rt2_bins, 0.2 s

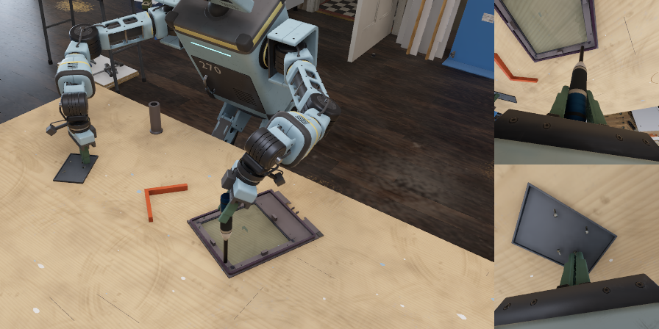R 596 -185 15, 0 0 -100, -29 -96 0, 2. L 665 447 185, 28 -33 -90, 76 65 0, 30. Base. Camera 1368 994 989, -66 -46 -59, -59 81 4

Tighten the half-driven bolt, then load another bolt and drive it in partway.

0 128 128 128 128 128 128 255 128 128 128 128 127 127 255 128 128 128
